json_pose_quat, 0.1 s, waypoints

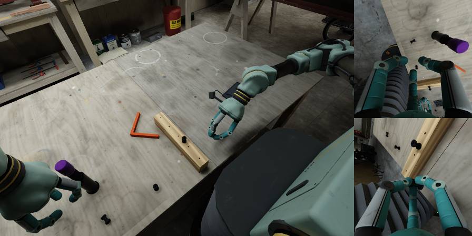R 363 -58 111, -3 76 -65, -5 -65 -75, 8, tips 0 -10 146, 12 6 147, -11 7 147. L 388 408 259, 0 0 -100, 96 28 0, 27, tips 0 22 146, 19 -10 146, -19 -10 146. Base. Camera 151 245 661, 51 -35 -78, -61 -79 -5
{"right": {"position": [0.363, -0.058, 0.111], "rotation": [0.416, -0.909, 0.017, 0.022], "gripper": 0.008, "thumb": [0.000, -0.010, 0.146], "index": [0.012, 0.006, 0.147], "middle": [-0.011, 0.007, 0.147]}, "left": {"position": [0.388, 0.408, 0.259], "rotation": [0.001, -0.601, -0.799, 0.002], "gripper": 0.027, "thumb": [0.000, 0.022, 0.146], "index": [0.019, -0.010, 0.146], "middle": [-0.019, -0.010, 0.146]}, "base": [0.000, 0.000, 0.000]}

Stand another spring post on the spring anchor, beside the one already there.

{"right": {"position": [0.366, 0.000, 0.119], "rotation": [0.600, -0.800, -0.002, 0.008], "gripper": 0.000, "thumb": [0.000, -0.007, 0.144], "index": [0.004, 0.004, 0.143], "middle": [-0.005, 0.005, 0.144]}, "left": {"position": [0.388, 0.409, 0.258], "rotation": [0.002, -0.602, -0.798, -0.001], "gripper": 0.028, "index": [0.019, -0.011, 0.146], "middle": [-0.019, -0.011, 0.146]}, "base": [0.000, 0.000, -0.001]}
